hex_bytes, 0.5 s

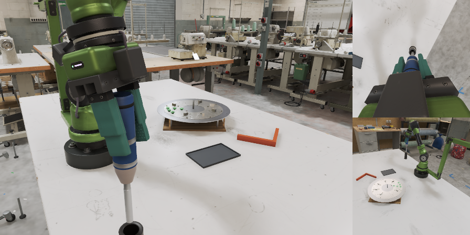R -63 150 314, 23 97 -11, -41 0 -91, 37. Camera 401, 0 35 94, 100 -1 0

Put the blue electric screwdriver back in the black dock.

79B7EE986800800800FEA
